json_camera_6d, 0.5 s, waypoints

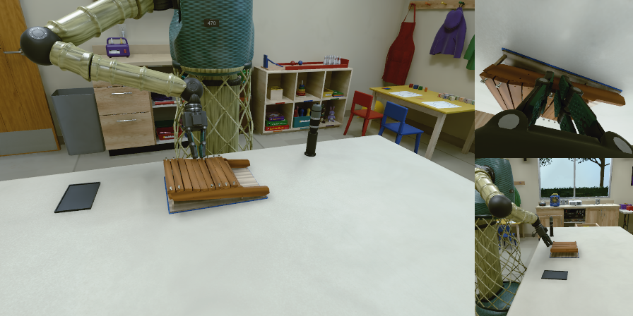R -139 -17 1026, 12 99 -4, 94 -10 31, 13. Base. Camera 517, 2 -89 -45
{"arm": {"position": [-0.139, -0.017, 1.026], "rotation": [-0.304, 0.078, 0.949, 0.945, -0.101, 0.311], "gripper": 0.013}, "base": [0.000, 0.000, 0.000]}

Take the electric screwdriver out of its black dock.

{"arm": {"position": [-0.113, -0.087, 1.000], "rotation": [-0.306, 0.039, 0.951, 0.945, -0.111, 0.308], "gripper": 0.013}, "base": [0.000, 0.000, 0.000]}
